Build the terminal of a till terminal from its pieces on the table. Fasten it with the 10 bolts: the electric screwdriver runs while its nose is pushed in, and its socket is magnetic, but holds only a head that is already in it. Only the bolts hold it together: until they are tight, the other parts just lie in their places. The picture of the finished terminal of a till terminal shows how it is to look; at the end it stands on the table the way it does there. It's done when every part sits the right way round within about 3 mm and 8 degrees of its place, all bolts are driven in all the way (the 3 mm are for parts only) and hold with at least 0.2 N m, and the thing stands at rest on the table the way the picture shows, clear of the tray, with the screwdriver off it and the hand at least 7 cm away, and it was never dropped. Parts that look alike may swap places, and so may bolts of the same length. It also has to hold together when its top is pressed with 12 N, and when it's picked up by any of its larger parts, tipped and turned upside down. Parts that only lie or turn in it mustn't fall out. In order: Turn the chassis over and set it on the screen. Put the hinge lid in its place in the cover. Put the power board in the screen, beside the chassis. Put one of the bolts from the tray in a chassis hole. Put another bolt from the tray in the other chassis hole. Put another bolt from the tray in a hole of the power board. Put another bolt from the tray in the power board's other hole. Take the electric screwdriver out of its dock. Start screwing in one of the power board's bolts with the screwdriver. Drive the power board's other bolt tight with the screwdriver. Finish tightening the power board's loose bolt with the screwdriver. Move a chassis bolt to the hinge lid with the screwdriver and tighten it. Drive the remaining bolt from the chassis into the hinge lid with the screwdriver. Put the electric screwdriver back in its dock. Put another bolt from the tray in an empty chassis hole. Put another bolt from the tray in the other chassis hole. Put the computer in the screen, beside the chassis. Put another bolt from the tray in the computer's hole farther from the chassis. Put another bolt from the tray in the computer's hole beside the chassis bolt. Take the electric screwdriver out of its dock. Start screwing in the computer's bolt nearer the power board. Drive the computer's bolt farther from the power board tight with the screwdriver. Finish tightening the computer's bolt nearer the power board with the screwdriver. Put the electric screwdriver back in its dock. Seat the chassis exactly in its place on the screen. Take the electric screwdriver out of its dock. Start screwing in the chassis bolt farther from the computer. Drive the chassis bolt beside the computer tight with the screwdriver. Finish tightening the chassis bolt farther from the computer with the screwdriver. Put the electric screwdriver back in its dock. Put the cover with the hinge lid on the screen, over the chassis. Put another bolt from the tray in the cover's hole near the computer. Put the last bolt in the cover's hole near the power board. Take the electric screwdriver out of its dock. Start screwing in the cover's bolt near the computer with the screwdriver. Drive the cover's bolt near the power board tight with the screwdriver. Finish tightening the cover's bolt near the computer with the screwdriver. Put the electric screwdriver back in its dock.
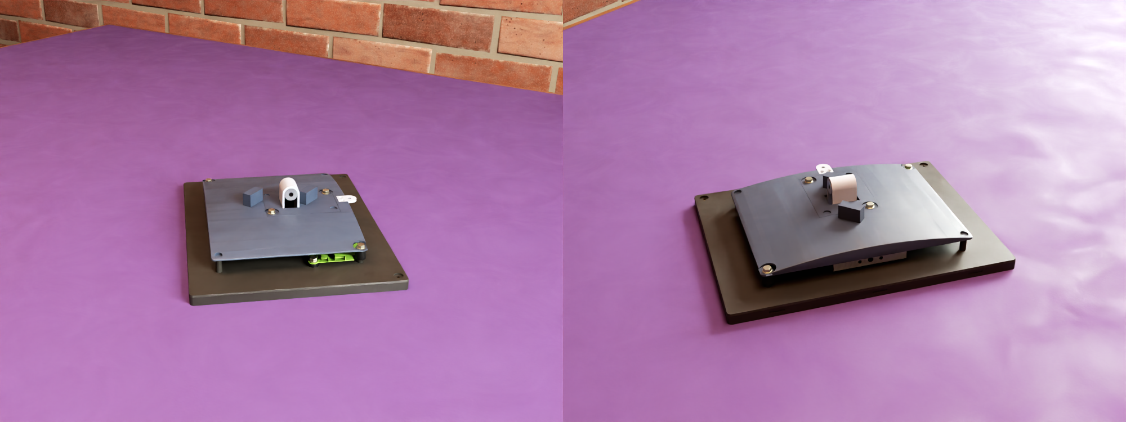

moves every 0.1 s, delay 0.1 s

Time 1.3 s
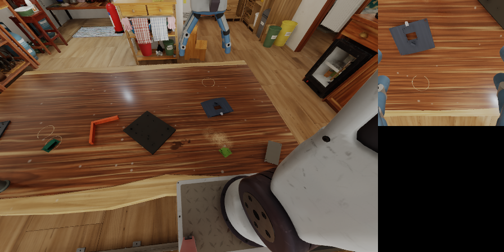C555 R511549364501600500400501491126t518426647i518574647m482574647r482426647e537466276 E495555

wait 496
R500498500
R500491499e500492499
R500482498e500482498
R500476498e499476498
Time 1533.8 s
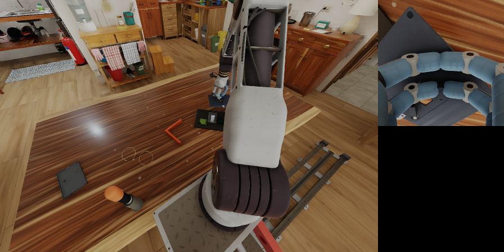C550 R546631423499600499572501570000t518495629i518505629m482509630r482490630e537502354 E466550

R478507461499510500500
R480511465500506500500
R485516474
R491517484
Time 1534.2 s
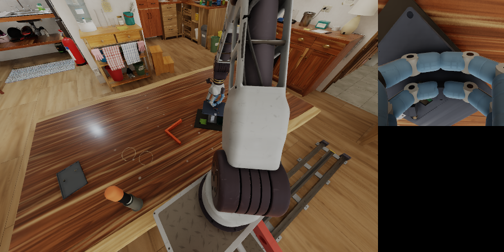C550 R537635408499600500580501560000t518495629i518505629m482509630r482490630e533498350 E466550

R496514493
R499509498
hold
hold
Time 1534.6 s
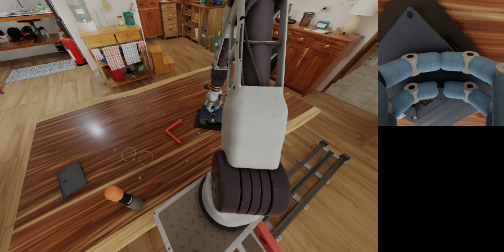C550 R535640405499600499580501560000t518495629i518505629m482509630r482490630e532499352 E466550

hold
hold
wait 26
R499500500499499500500
R499500500499499499500
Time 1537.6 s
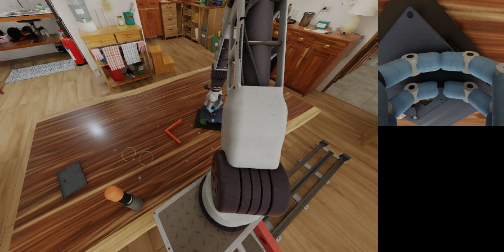C550 R535640405499600499580501560000t518495629i518505629m482509630r482490630e532499352 E466550

hold
R500500500
hold
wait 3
R499502500
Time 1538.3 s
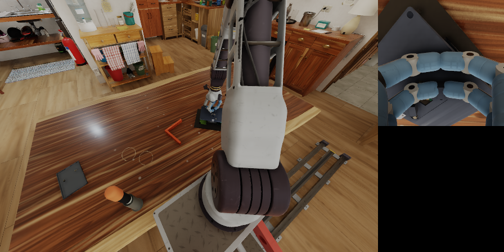C550 R535640405500600498579501561000t518495629i518505629m482509630r482490630e532500352 E466550

R499504500
R500505500
hold
hold
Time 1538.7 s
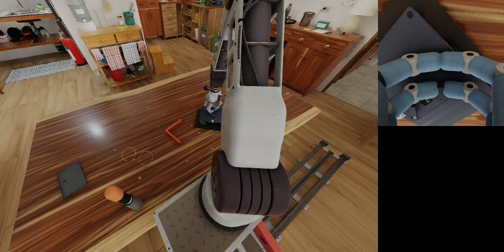C550 R535641405500600498579501561000t518495629i518505629m482509630r482490630e532501353 E466550

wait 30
R500501500
R500503500
R500506501
R500508501e499508501
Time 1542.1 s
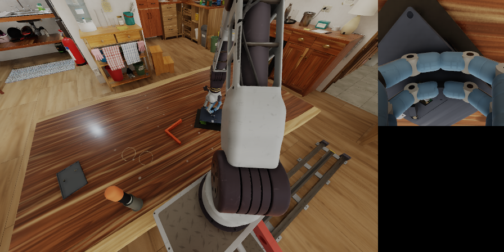C550 R535643405500600498579501561000t518495629i518505629m482509630r482490630e532501354 E466550

R500510500
R499510499e499509500
R500507499
R499508500
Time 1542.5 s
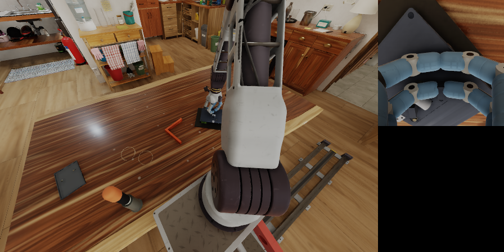C550 R536642403500600498579501561000t518495629i518505629m482509630r482490630e533500353 E466550

R501502499
hold
hold
R500501500
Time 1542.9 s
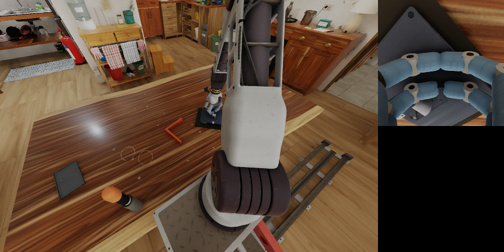C550 R536643404500600498579501561000t518495629i518505629m482509630r482490630e533501353 E466550

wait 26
Rt500506496
Rt500503498i500494496m500490494r500510494
Rt500496500i500503500m500499498r500502498
Rt500491501i500509501m500505500r500496500
Rt500492502i500509502m500506501r500495501
Rt500495501m500506501r500495501
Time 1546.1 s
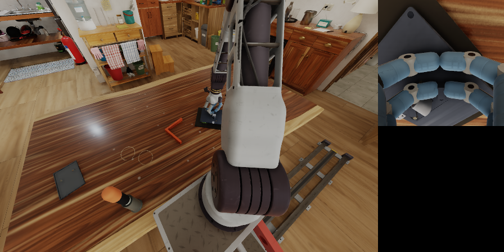C550 R536643404500600498579501561006t518488630i518510629m482511630r482488630e533501354 E466550

Rm500503501
Rt500499500m500501500r500499500
Ri500501500
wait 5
R500499500
R500497500
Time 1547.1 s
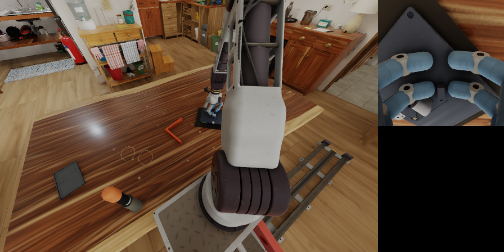C550 R536643404500600498579501561014t518485631i518515631m482515631r482485631e533501354 E466550

R500495499
R501493499e501493499
R501491500
R500490500
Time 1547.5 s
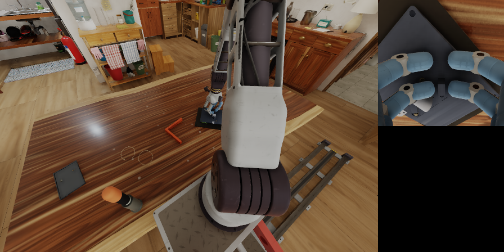C550 R536642404500600498579501561014t518485631i518515631m482515631r482485631e533500353 E466550

R499493500e501493500
R500493500
R500496501
hold
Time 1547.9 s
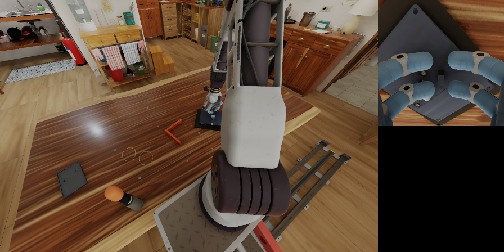C550 R535642405500600498579501561014t518485631i518515631m482515631r482485631e532502354 E466550

hold
hold
hold
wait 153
R497500499t500503500i500497500m500497500r500503500
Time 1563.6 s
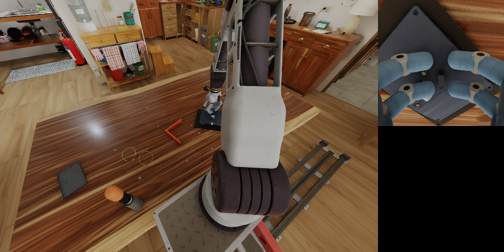C550 R535642405500600498579501561014t518485631i518515631m482515631r482485631e532501354 E466550

R492500496500499500500t500503499i500496498m500495498r500505498
R483499491500497500500t500508496i500488494m500488494r500512494
R472499485500495500500t500512493i500483489m500483489r500518489
R461500479500492501500t500510495i500486492m500487492r500514492
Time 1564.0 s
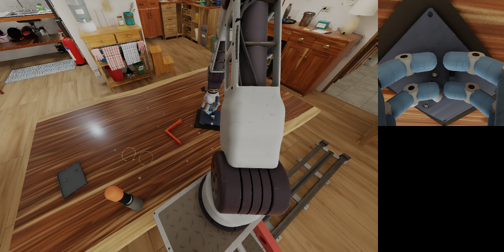C550 R528642402500600498577501564000t518493627i518505626m482506626r482494626e528499352 E466550

R453501474500488501500t500496503i500507505m500506504r500494504
R449501473500486501500t500495504m500506505
R448501474500485501500i500506504
R451500475501484501500
